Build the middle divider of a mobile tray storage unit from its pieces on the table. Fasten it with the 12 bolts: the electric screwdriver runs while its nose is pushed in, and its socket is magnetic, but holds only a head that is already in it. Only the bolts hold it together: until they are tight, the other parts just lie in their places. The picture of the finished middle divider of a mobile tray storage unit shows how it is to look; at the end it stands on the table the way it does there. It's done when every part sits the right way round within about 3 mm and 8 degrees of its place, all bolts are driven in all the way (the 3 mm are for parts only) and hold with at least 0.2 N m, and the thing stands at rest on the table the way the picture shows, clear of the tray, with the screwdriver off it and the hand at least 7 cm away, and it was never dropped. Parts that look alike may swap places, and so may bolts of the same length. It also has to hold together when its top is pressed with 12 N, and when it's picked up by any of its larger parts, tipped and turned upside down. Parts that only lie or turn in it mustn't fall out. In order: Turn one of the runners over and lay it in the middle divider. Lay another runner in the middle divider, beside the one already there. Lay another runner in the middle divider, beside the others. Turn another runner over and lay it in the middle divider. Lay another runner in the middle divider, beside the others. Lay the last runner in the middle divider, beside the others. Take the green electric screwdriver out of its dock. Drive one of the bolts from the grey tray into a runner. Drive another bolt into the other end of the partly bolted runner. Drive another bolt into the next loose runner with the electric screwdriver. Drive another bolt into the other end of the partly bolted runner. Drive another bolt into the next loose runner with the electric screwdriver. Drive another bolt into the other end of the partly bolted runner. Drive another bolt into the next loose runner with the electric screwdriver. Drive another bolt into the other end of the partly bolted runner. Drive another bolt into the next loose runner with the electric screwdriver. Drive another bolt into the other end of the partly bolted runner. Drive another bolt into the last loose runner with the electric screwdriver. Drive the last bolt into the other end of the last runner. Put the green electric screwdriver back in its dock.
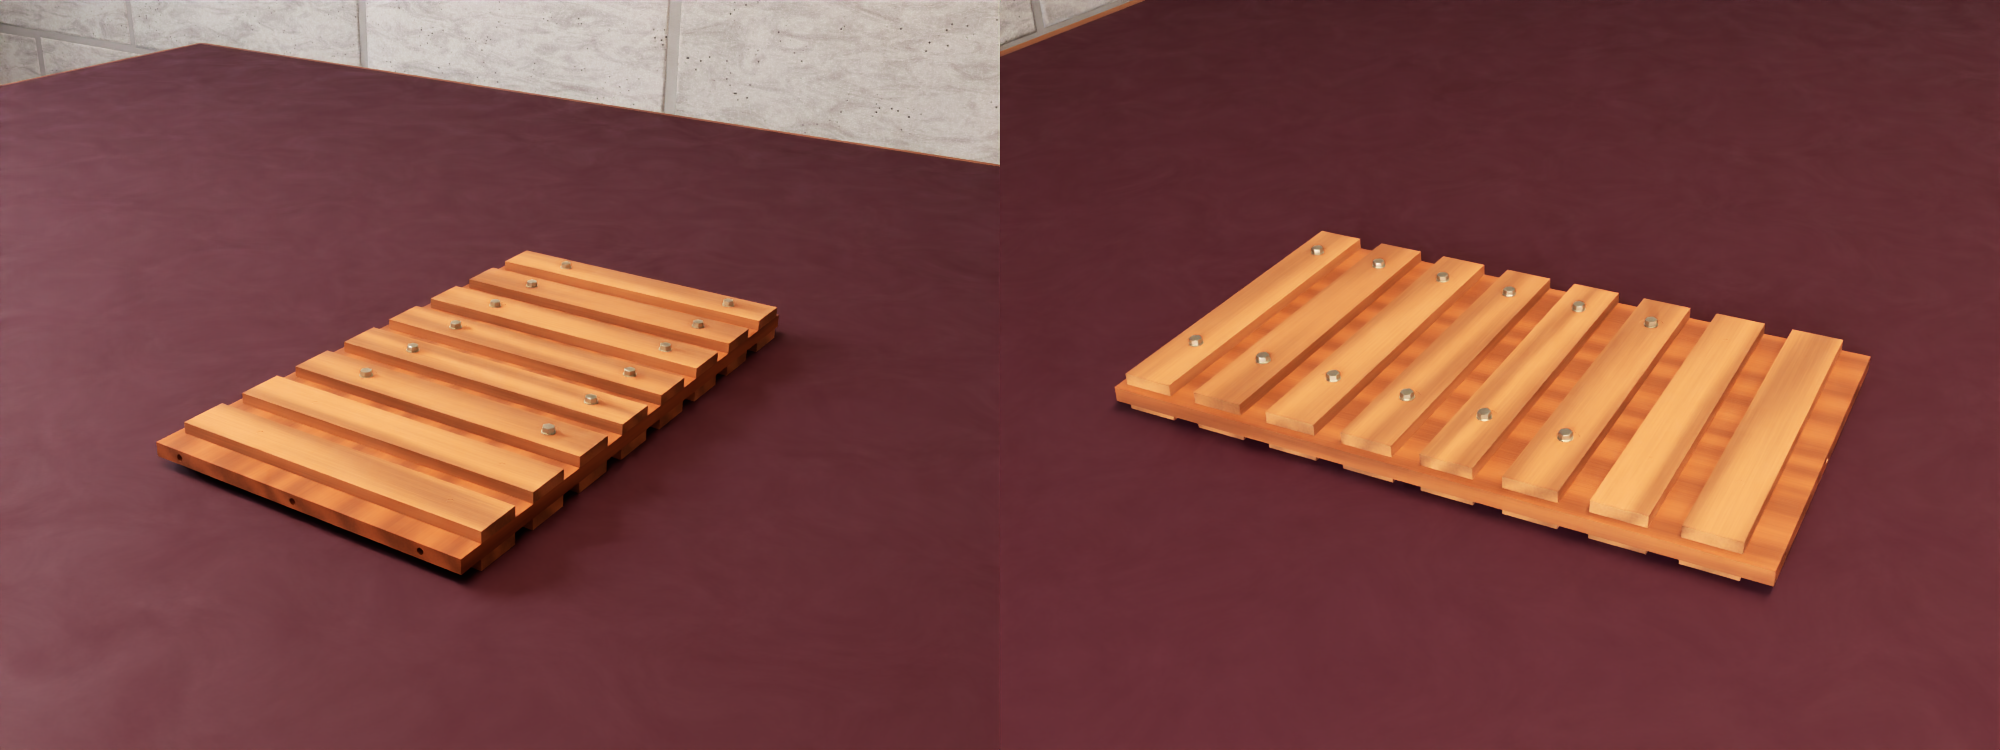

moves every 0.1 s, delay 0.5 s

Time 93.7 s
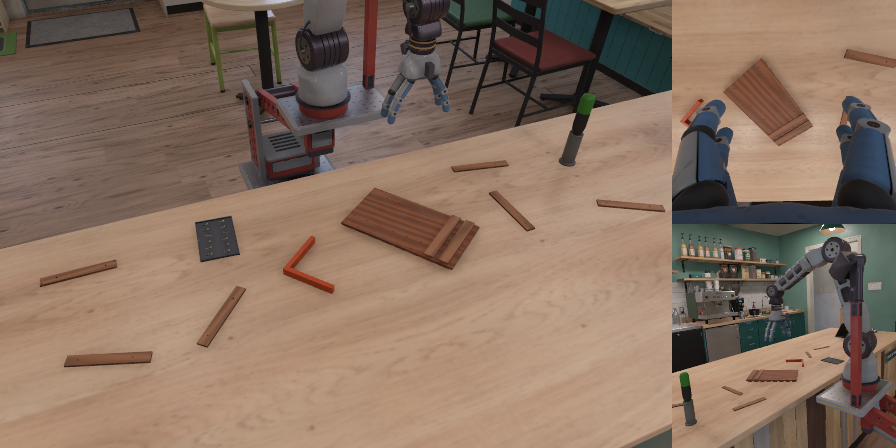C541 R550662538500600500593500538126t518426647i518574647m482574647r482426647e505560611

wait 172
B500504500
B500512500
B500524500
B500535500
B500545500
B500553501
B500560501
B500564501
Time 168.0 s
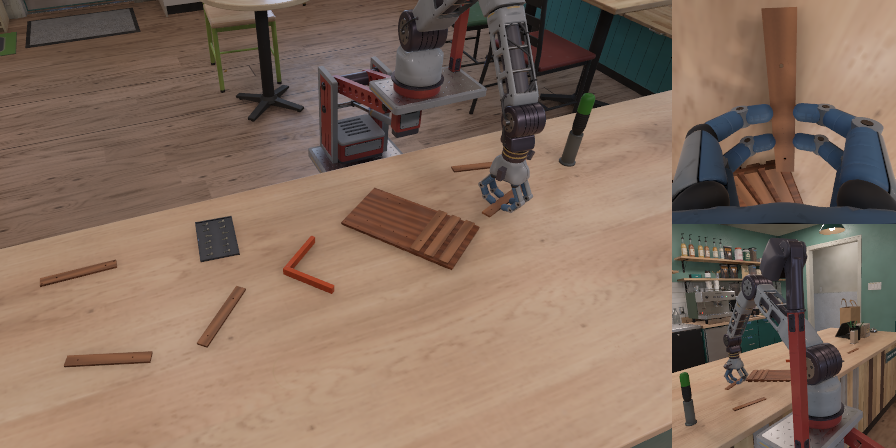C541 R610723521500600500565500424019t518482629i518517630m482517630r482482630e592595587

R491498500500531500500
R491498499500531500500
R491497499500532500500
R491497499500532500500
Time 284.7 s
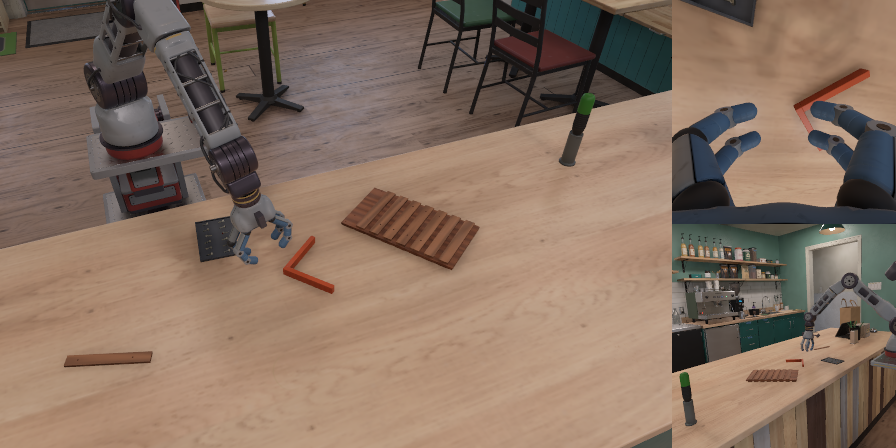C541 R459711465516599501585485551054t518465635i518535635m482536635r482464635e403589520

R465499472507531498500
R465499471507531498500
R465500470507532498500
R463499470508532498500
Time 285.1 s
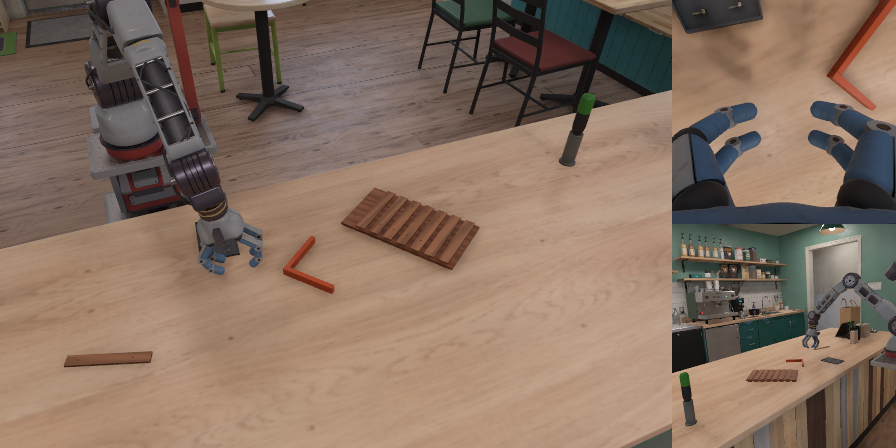C541 R444710452520598501598480499054t518465635i518535635m482536635r482464635e393588513

R462498469508531498500
R461499466508531498500
R460499465508530499500
R458500466508528499500
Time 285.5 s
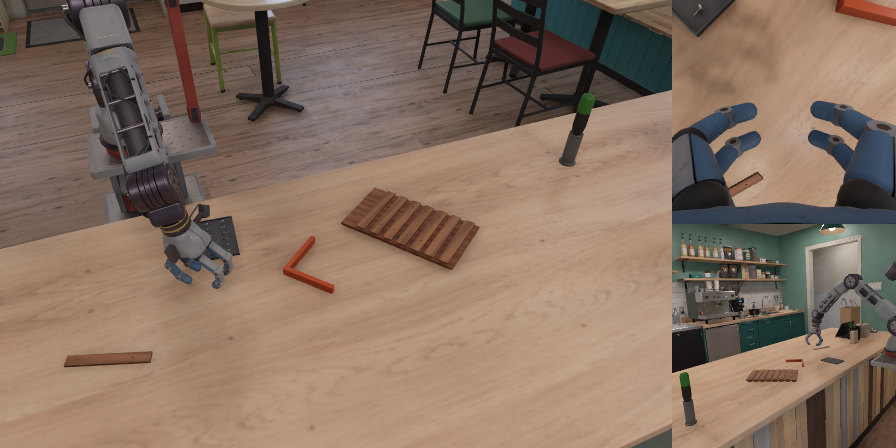C541 R431709442523597502589479458054t518465635i518535635m482536635r482464635e386590508

R459500467508526498500
R463501470507522498500
R468501473505518499500
R475501479503513500500
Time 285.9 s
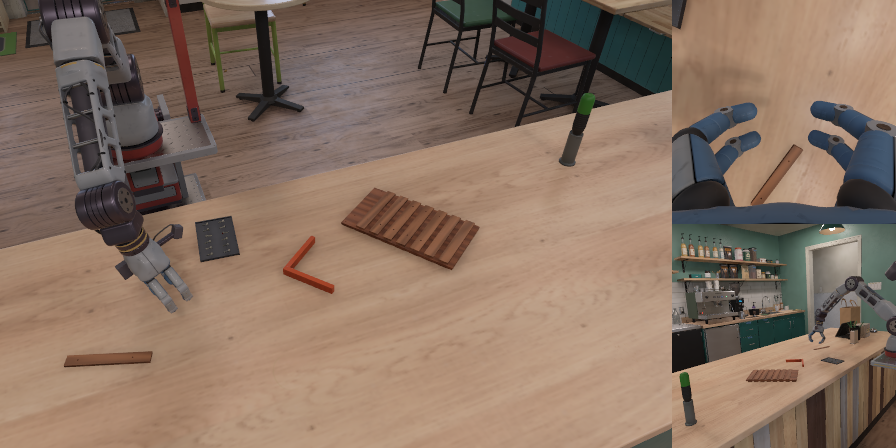C541 R416709428527596502559484421054t518465635i518535635m482536635r482464635e377594501

R481502485503509500500
R487502489502506500500
R490503491501505500500
R493502495
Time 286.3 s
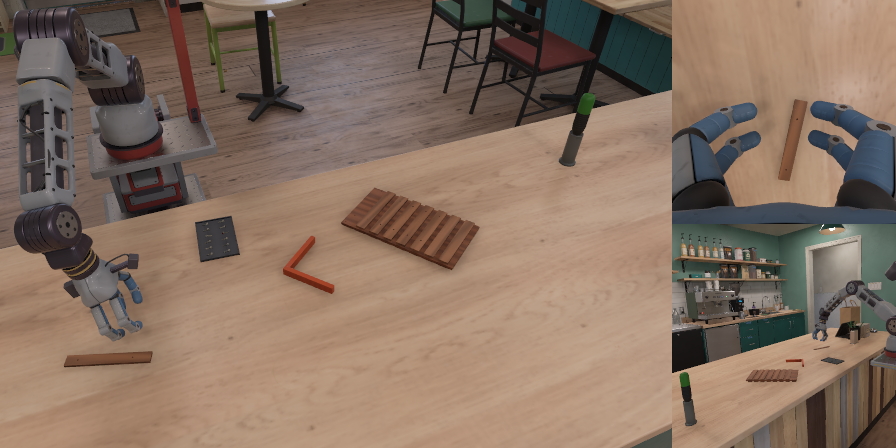C541 R398709414530595502525494403054t518465635i518535635m482536635r482464635e367601493

hold
R500500500500500500500
hold
hold
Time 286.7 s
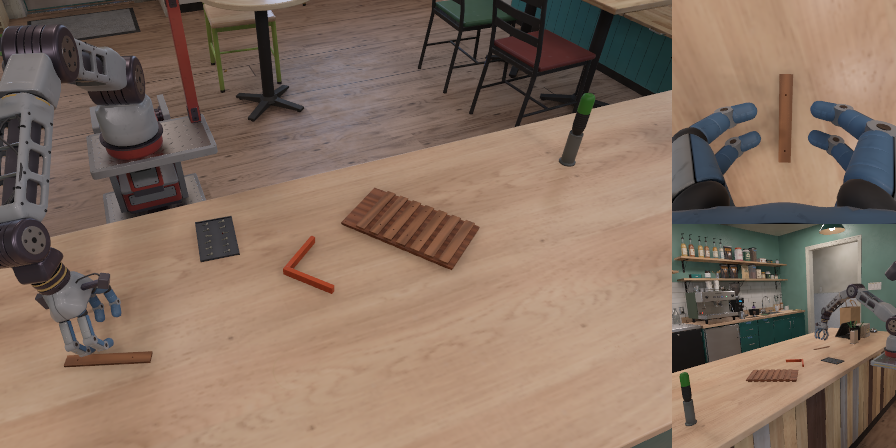C541 R390709406531595502510499400054t518465635i518535635m482536635r482464635e363606489

hold
hold
hold
hold
hold
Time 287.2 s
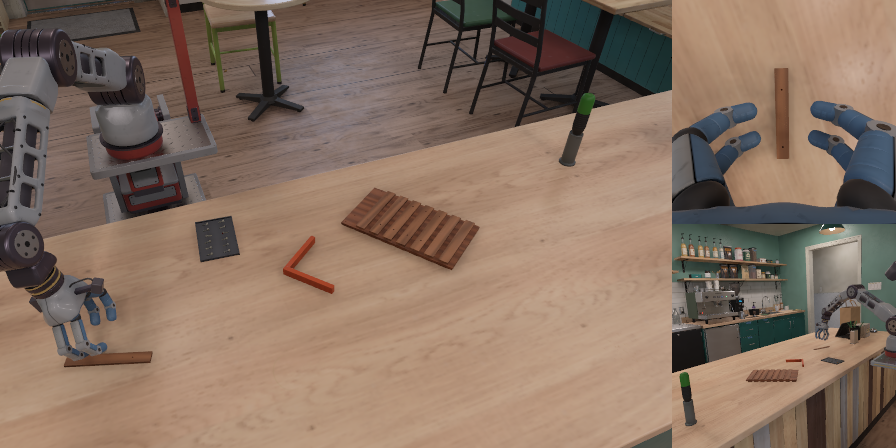C541 R388710405531595502507499400054t518465635i518535635m482536635r482464635e362607488

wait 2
R500502500500500501500t500503495i500497496m500497496r500503496
R498507500500500503500t500507495i500493495m500493495r500507495
R497512500500500506500t500510496i500491496m500491496r500509496
R496514501499500509500t500499502i500499500m500499500r500501500
R496515501499500511500t500503498i500491496m500491496r500509496
R496517501499501513500t500509494i500482491m500482491r500518491
R497519500499501514500t500517490i500475486m500475486r500525486
R497518500499500512500t500515494i500481491m500481491r500519491
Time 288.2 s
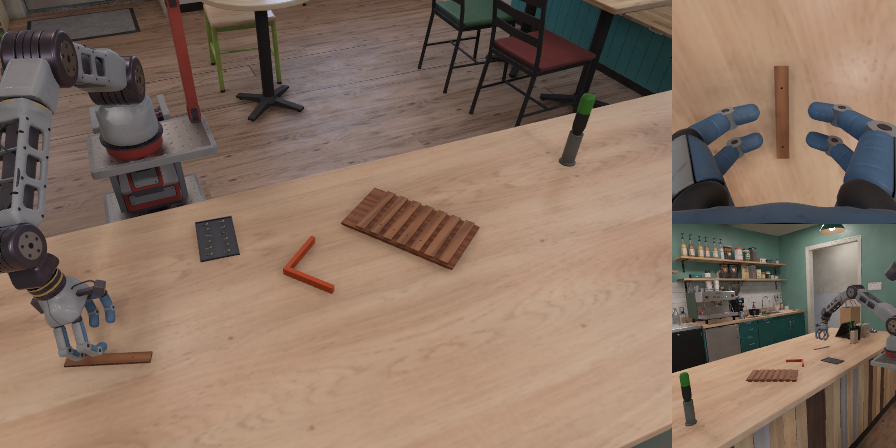C541 R387712405528596502507500400045t518470631i518531631m482531631r482469632e362608488

R497518500500500509500t500496504i500511507m500511507r500489507
R497519500500500506500t500490507
R498518500
R499514500m500507503
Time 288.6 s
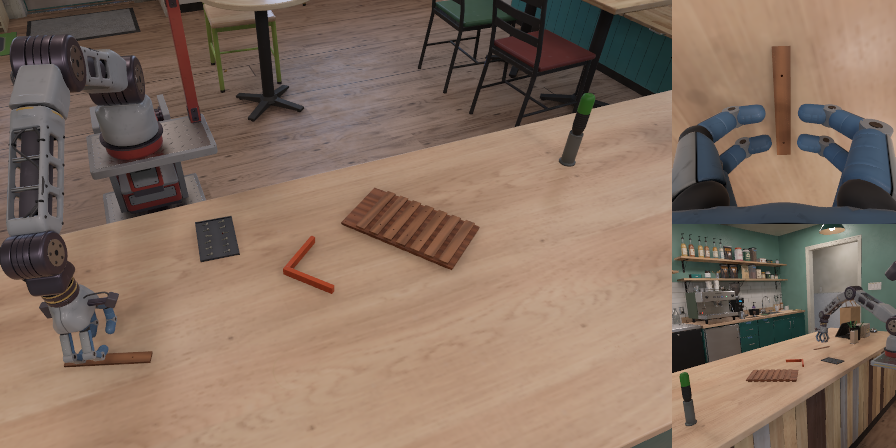C541 R385719405512599500507499400024t518477628i518517626m482518626r482482626e366610487

R499509500
R500506500
R500503500
hold
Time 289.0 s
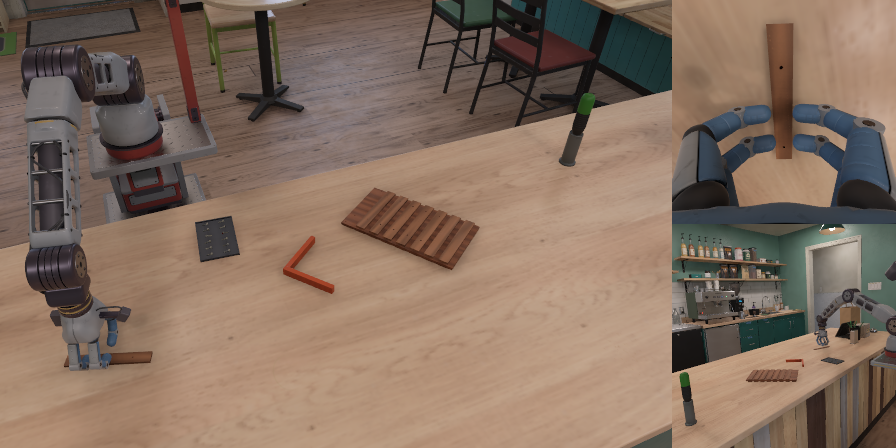C541 R384727405500600500507500400026t518478630i518520629m482520629r482480629e370614485

hold
hold
hold
hold
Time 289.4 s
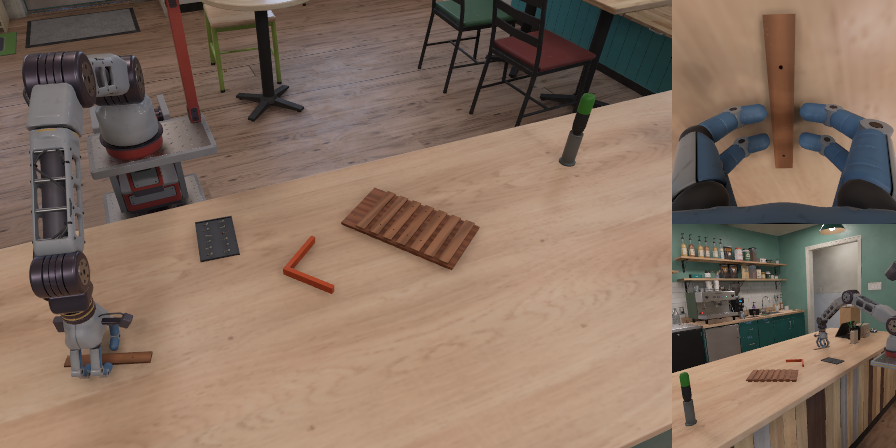C541 R384731405500600500507500400032t518476630i518524630m482524631r482476631e370617484

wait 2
R500501500
R500502500
R500502500
R500502500
R500503500
R500503500
R500500500
hold
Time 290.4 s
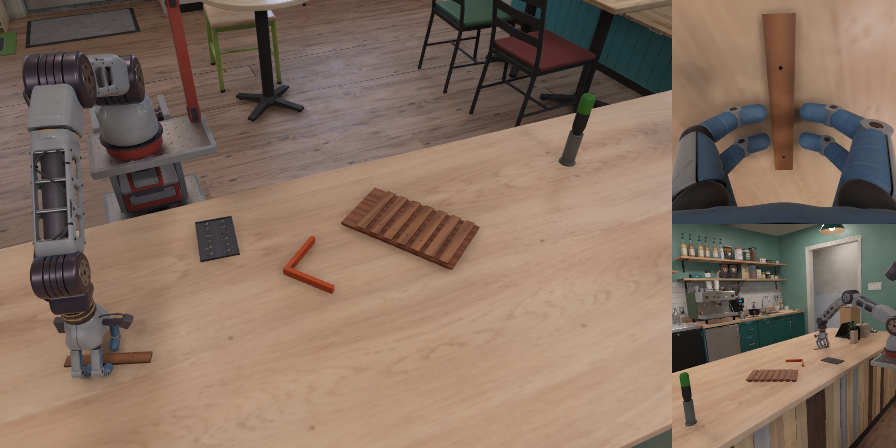C541 R384731405500600500507500400032t518476630i518524630m482524631r482476631e370617484

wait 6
R500501501
R500502501t500503500i500499500m500498500r500502500
Rt500506500i500495500m500495500r500505500
R500502500t500506500
Ri500495500m500495500r500505500
R500502500i500495500m500495500r500505500
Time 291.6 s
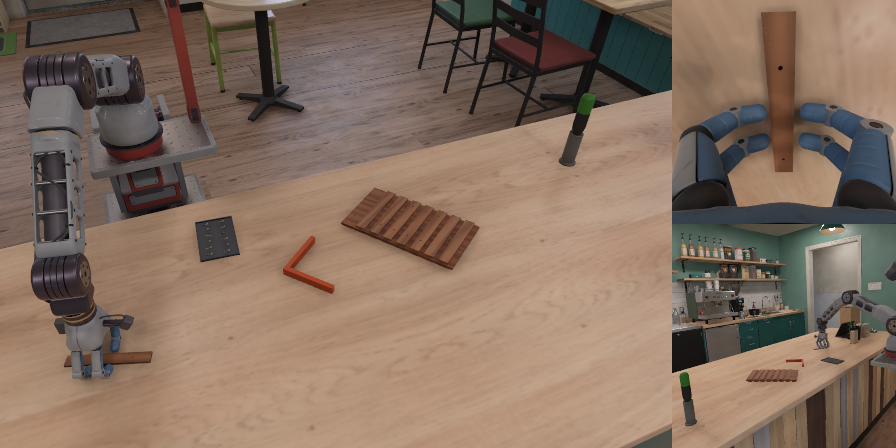C541 R384732405500600500507500400032t518476630i518524630m482524631r482476630e370618483

Rt500499499i500496499m500497499r500503499
Rt500505496i500487494m500488494r500512494
Rt500512492i500479487m500480487r500520487
Rt500513493m500480487r500521487
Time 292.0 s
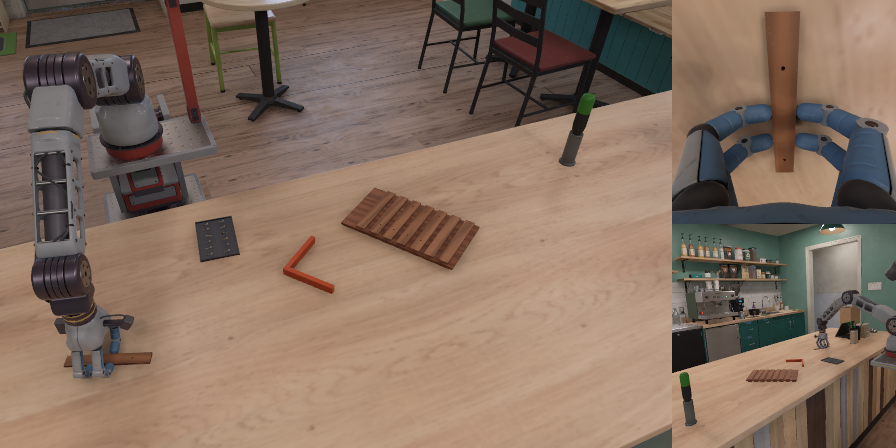C541 R384732405500600500507500400023t518481630i518520630m482520630r482480630e370617483

Rm500480488
Rt500511494i500481489m500481489r500519489
R500496503500503500500i500482490m500482490
R499490506500507500500t500510495i500483490r500518490
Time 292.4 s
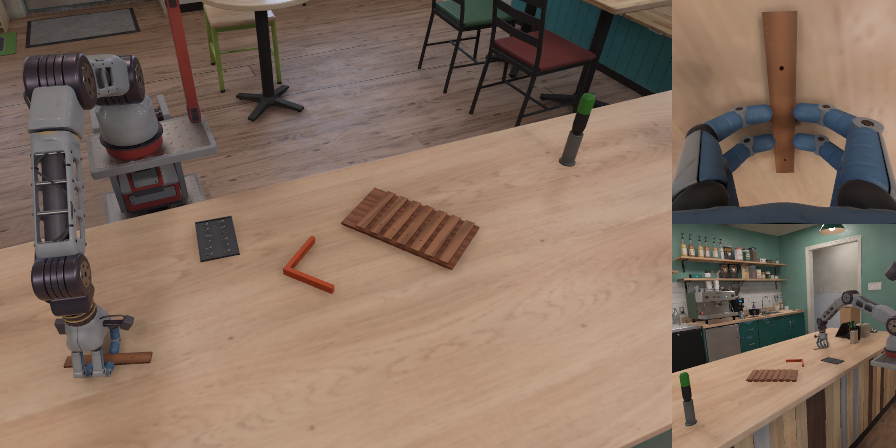C541 R384732405500600500507500400019t518482629i518517629m482517629r482482629e370618483

R498485511500512500500m500483491r500517491
R497485517500517500500t501509495i500484491m500484491
R496486523500522500500r500516491
R495488527500525500500i500485492m500485492
R495490529500528500500t500508496
R495491529500531500500r500515492
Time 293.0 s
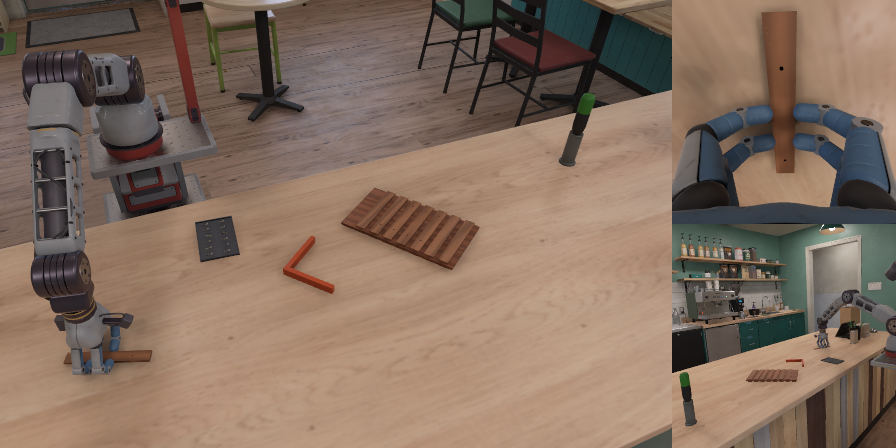C541 R384730407501600500502500400019t518482629i518517630m482517629r482482629e370615484

R495492528501532500500i500486492
R495493528501532500500m500486493
R495494527501531500500
R495495526500531500500
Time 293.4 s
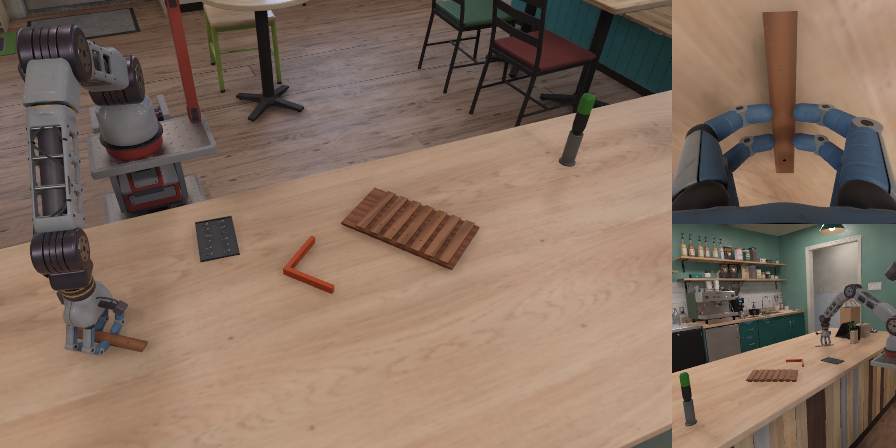C541 R382725416501600499472500404019t519482629i518517630m482517629r482482630e369605490

R495495526500532501500
R496495527501532501500t500507496
R496496527501532500500
R495496528500531500500
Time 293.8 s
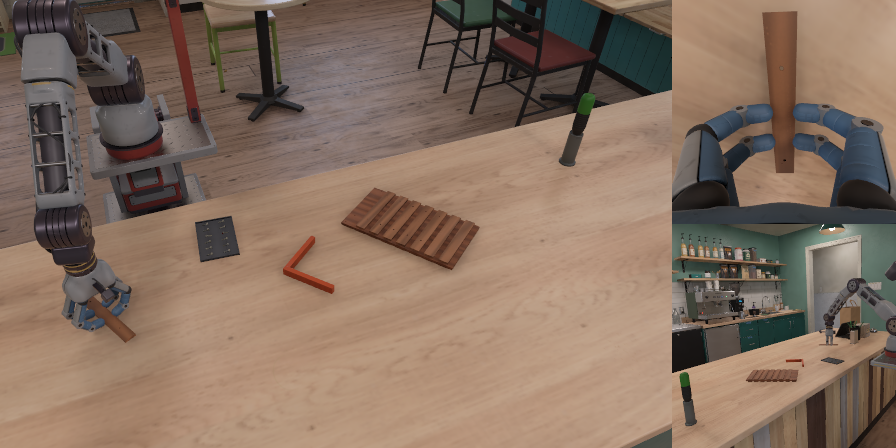C541 R379721428501600499432500427019t519482629i518517630m482517629r482482630e368595497

R494496528500531500500
R495496529500531500500
R495496530500530500500
R495496529500527500500
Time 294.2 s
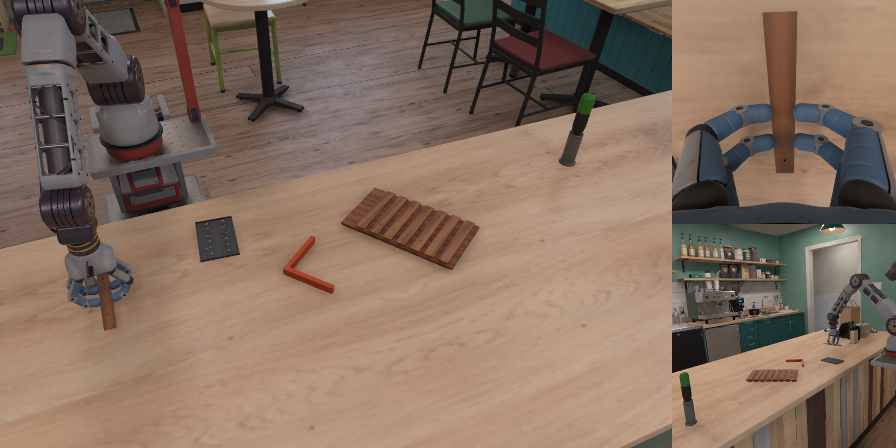C541 R377719439500600499406500465019t519482629i518517630m482517629r482482630e367588504

R495497527501523500500
R496497524501519500500
R497497519501513500500
R498498514500509500500
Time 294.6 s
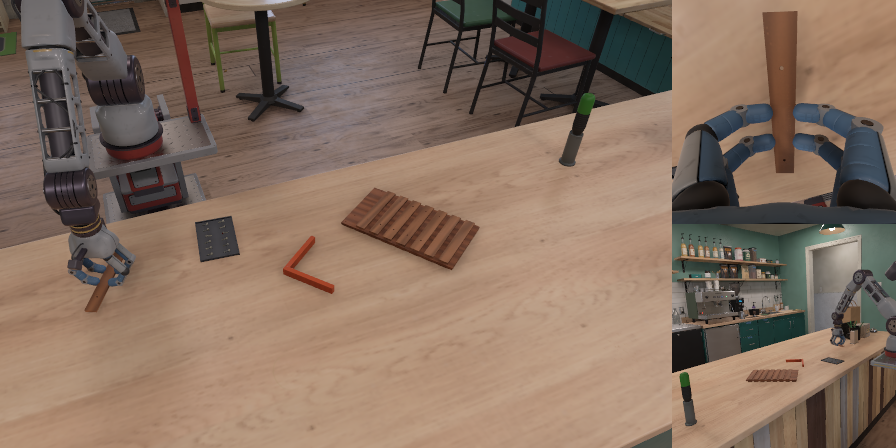C541 R375718451500600499401500511019t519482629i518517630m482517629r482482630e365582510

R498499510500506500500
R499499507500503500500
hold
R500500501500501500500
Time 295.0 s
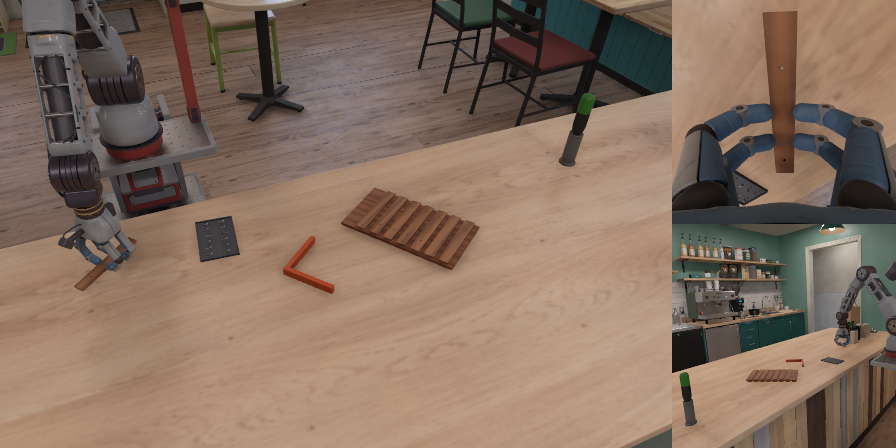C541 R372716463500600500410500544019t519482629i518517630m482517629r482482630e364576517

hold
hold
hold
Rm501487493
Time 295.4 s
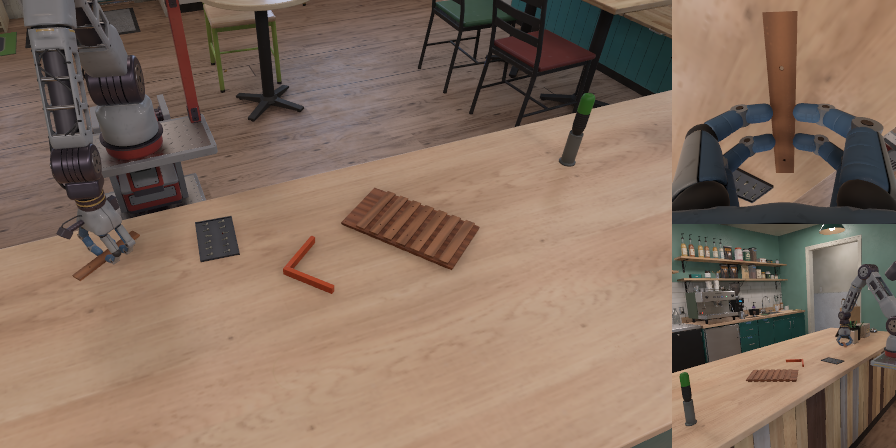C541 R372716468500600500415500553019t519482629i518517630m482517629r482482630e364574520

Ri501486492m501487493 B500503500
Ri501486492m501487493 B500509500
Ri501486492m501487493 B500517500
Ri501486492m501487493r501515491 B500524500
Ri501486492m501487493r501515491 B500530500
Ri501486492m501487493r501515491 B500537500
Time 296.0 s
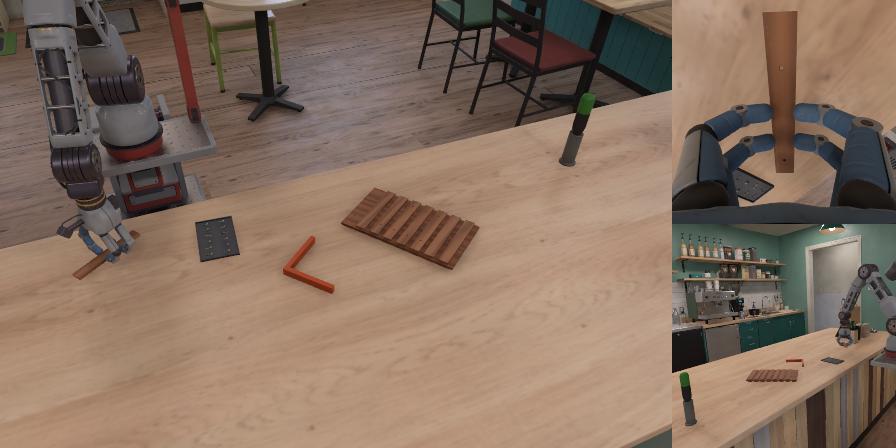C541 R372716468500600500415500553019t519482629i518517630m482517629r482482630e364574520

Ri501486492m501486493r501515491 B500543500
Ri501486492m501486493r501515491 B500549500
Ri501486492m501487493r501515491 B501554500
Ri501486492m501487493r501515491 B501559500
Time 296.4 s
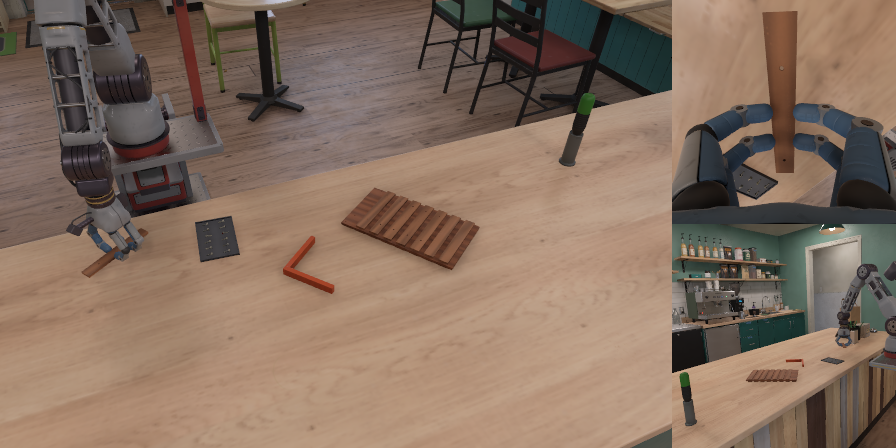C541 R377716470500600500415500553019t519482629i518517630m482517629r482482630e370574522

Ri501486492m501487493r501515491 B500563500
Ri501486492m501487493r501515491 B500566500
Rt499507497i501486492m501487493r501515491 B500569500
Ri501486492m501487493r501515491 B500571500
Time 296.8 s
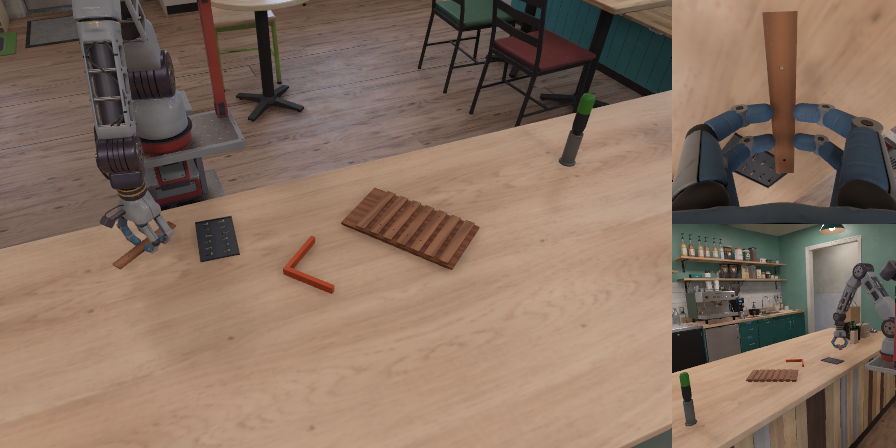C541 R394716477500600500415500553019t519482629i518517630m482517629r482482630e386574529

Ri501486492m501486493r501515491 B501573500
Ri501486492m501487493r501515491 B501574500
Ri501487492m501487493r501515491 B500575500
Ri501487492m501487493r501515491 B500574499
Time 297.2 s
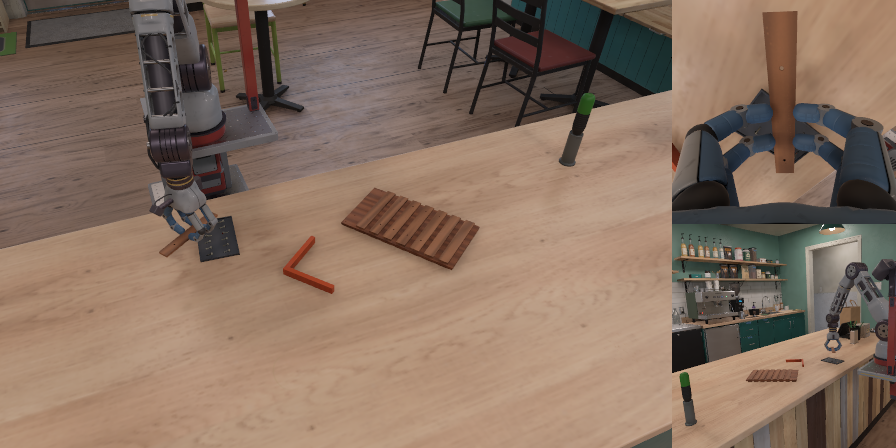C541 R418716487500600500415500553019t519482629i518517630m482517629r482482630e410574539

Ri501487493m501487494r501515492 B501573499
Ri501487493m501487494r501514492 B501570500
Ri501487493m501487494r501514492 B500568500
Ri501487493m501487494r501514492 B500565500
